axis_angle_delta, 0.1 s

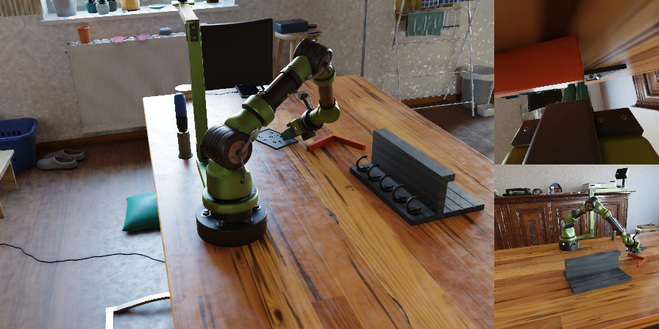R 277 467 781, -39 71 -59, -88 -48 0, 6. Camera -171 -1057 1447, 18 88 -44, 97 -22 -4

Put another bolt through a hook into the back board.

position: 0.0 -0.1 0.6; rotation: -0.82 -0.57 0.01 0.3; gripper: 0.0
